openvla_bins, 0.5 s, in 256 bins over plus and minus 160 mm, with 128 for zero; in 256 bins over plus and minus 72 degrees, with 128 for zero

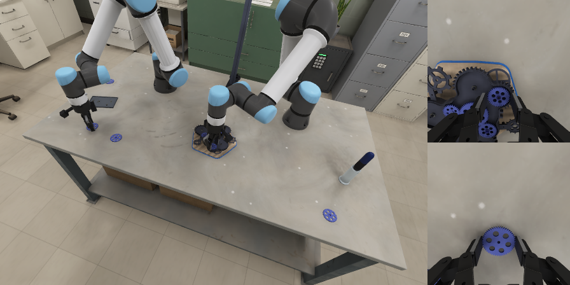R -627 -93 1056, -8 66 75, -49 -68 55, 55. L -3 4 979, -8 66 75, -69 50 -51, 44. Camera 796, 7 -66 -75

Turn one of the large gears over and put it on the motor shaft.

130 125 124 128 128 127 145 128 124 123 127 127 128 134
